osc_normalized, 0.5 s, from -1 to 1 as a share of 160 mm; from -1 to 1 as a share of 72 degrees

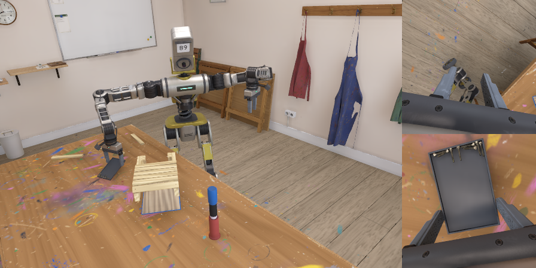R 343 -474 51, 0 -1 -100, -60 -80 1, 96. L 380 332 283, 0 0 -100, 69 -72 0, 46. Base. Camera 1863 -213 868, -90 15 -42, 19 98 -6

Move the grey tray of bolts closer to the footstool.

[0.033, 0.149, -0.176, -0.001, 0.002, 0.078, -0.27, 0.000, 0.000, 0.000, 0.000, 0.000, 0.000, 0.17, 0.000, 0.000, 0.000]
